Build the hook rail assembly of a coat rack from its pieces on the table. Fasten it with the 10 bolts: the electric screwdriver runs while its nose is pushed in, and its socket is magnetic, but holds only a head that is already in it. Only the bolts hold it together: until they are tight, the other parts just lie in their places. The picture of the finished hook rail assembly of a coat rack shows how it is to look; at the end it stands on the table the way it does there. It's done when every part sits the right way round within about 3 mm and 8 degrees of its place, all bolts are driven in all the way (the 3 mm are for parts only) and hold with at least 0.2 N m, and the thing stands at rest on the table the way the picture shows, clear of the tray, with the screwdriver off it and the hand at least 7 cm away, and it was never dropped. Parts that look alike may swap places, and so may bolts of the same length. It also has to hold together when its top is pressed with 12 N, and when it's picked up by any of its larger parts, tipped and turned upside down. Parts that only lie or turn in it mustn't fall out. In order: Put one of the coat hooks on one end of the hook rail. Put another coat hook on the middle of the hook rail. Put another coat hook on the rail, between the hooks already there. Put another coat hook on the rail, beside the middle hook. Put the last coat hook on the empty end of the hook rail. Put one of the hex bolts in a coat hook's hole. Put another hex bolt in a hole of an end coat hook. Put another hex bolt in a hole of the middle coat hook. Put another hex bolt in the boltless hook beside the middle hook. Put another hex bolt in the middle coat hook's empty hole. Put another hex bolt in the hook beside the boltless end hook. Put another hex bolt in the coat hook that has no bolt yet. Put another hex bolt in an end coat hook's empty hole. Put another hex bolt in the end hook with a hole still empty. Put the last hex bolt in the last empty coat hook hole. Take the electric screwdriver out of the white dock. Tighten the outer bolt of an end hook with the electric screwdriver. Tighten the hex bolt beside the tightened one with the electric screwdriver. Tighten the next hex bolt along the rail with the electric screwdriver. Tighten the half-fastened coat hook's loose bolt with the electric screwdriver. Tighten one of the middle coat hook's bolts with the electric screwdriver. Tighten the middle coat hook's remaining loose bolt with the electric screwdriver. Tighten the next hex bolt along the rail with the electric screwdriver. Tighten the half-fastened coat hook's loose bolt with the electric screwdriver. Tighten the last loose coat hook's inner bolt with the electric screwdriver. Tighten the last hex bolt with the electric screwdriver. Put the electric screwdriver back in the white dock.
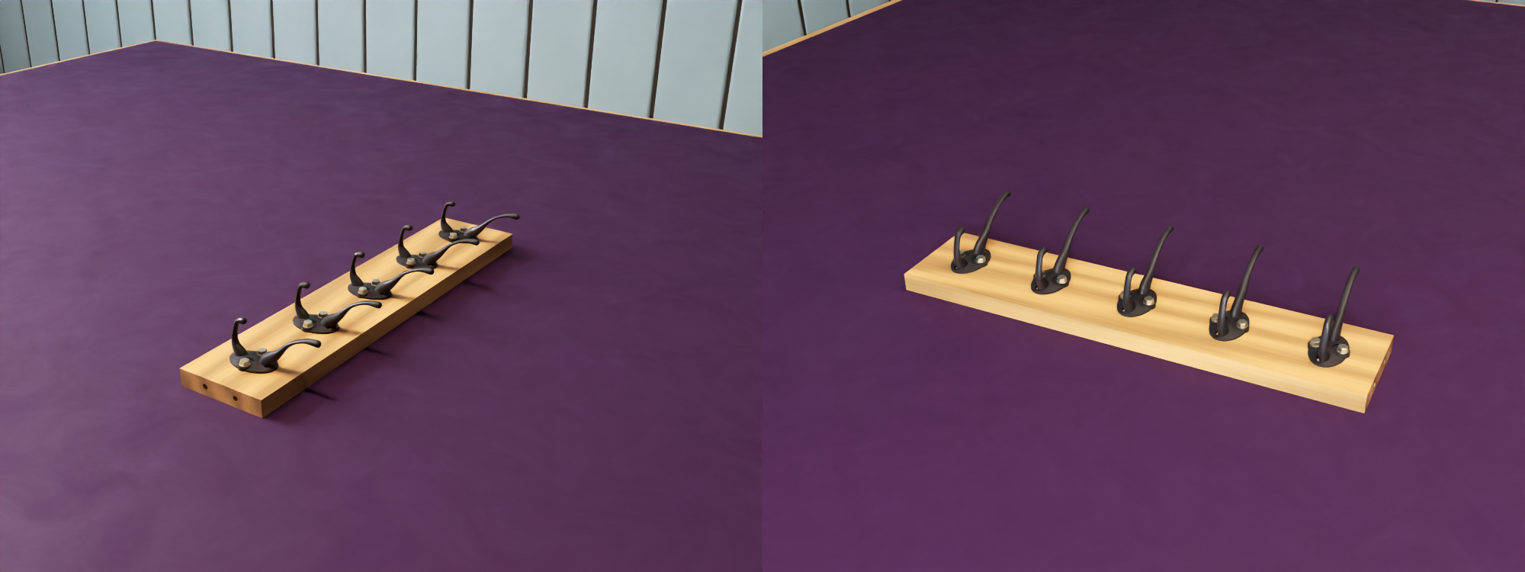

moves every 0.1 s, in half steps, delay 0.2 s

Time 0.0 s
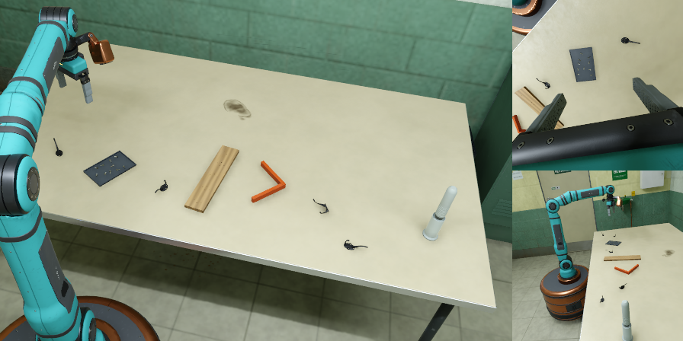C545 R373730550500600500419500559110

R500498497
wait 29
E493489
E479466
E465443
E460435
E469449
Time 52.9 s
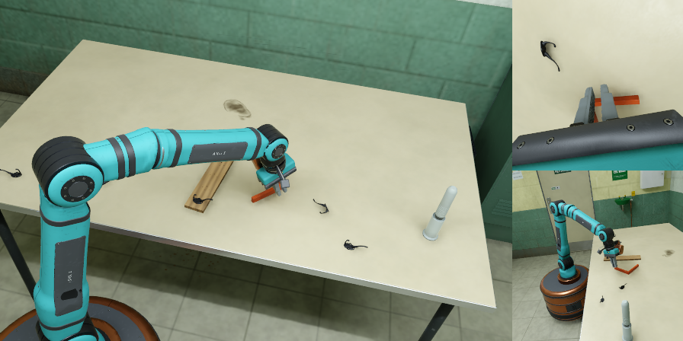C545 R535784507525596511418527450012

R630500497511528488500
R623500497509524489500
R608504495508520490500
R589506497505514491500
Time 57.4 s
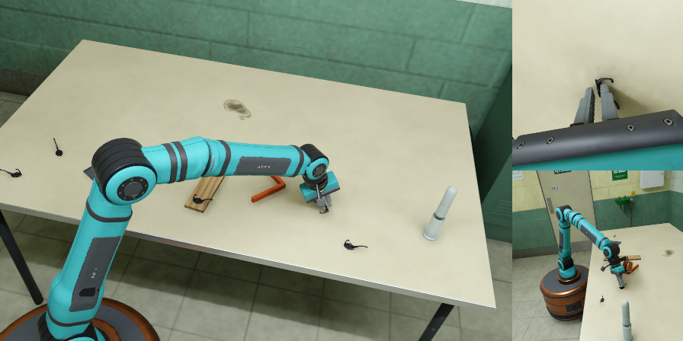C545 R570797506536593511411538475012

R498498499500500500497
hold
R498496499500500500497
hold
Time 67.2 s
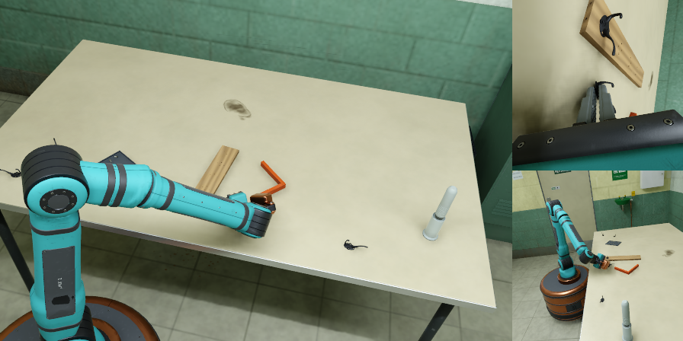C545 R491799505469561573476420555007

R498498499
R499496497
R501496494
R502496490
R503496488
R504496486
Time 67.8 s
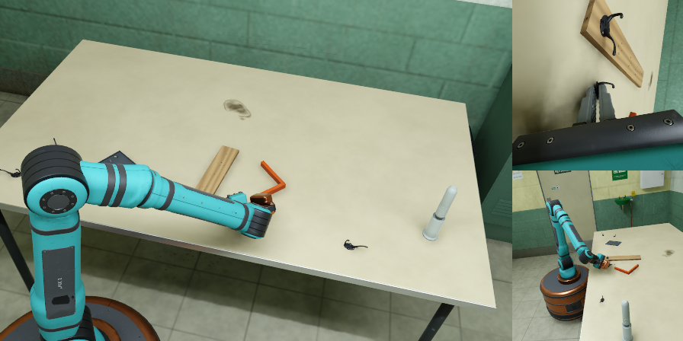C545 R491799505469560573475420555007

R506496487
R505494485
R505488483498500499505
R506476481
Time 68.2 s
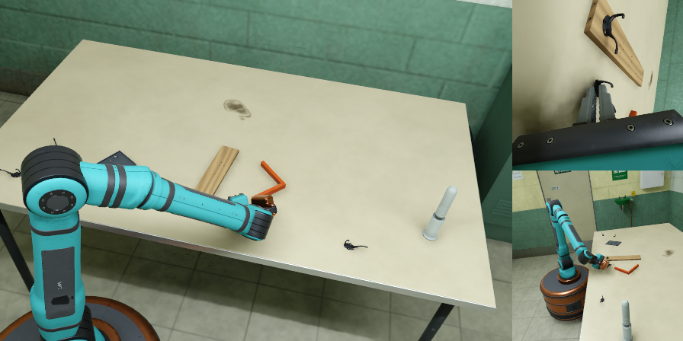C545 R492799503469560573475420555007

R505466483494498499500
R505462489478494499500
R500466496459488500500
R497472501435486494500
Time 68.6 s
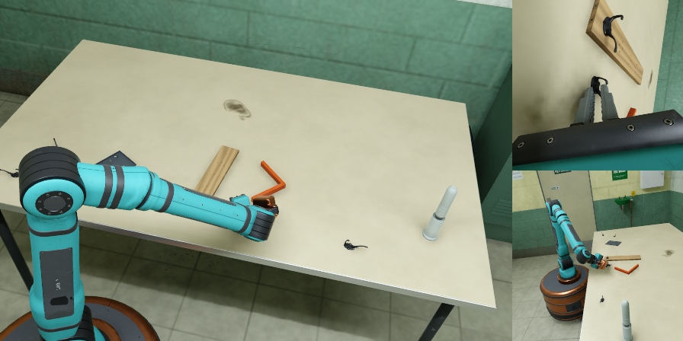C545 R493796500469561573475421556012

R493478506422486485500
R493482508416492473500
R489486511418496463500
R488490513426500455500
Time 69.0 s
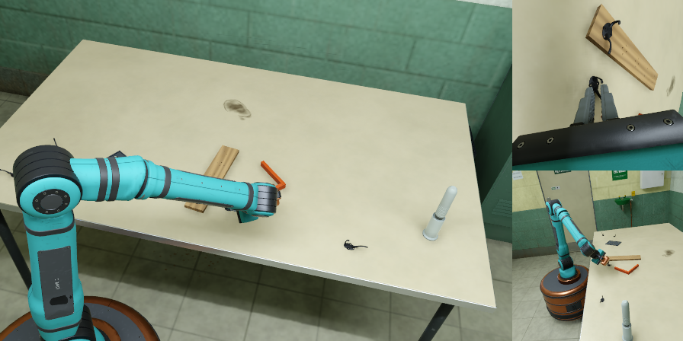C545 R493792500466579551470440574012

R488492514440502451500
R487494516456502455500
R487494516472502464500
R485496515
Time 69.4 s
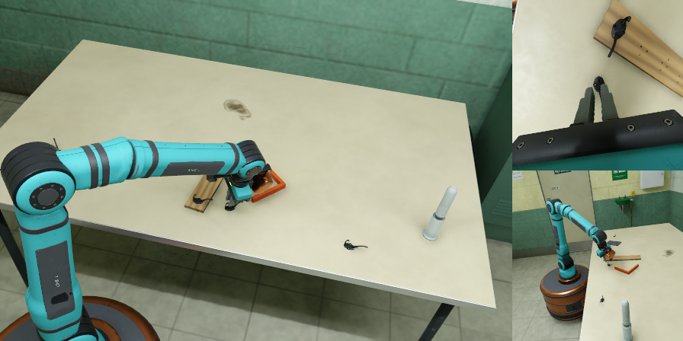C545 R492791502484598512461482590012

R486498513494500489500
R490500509
hold
hold
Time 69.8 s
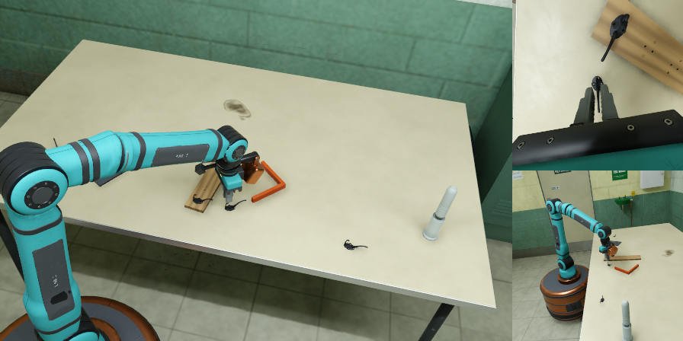C545 R490791504500600500460500592012

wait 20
R499498497500502500500
R501500498500506500500
R502504496500512500500
R504506495500518500500
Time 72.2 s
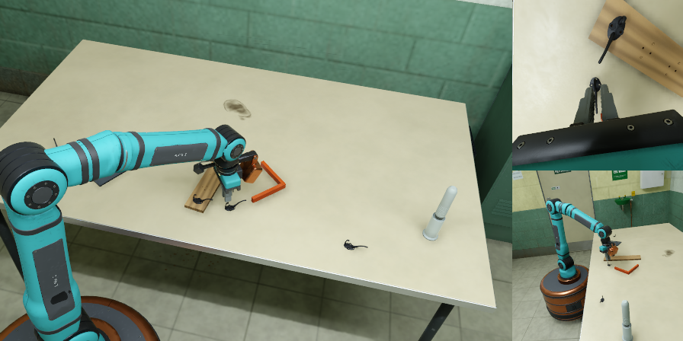C545 R489791505500600500460500592012

R504512495500522500500
R502516494500526500500
R501520496500522500500
R499524498
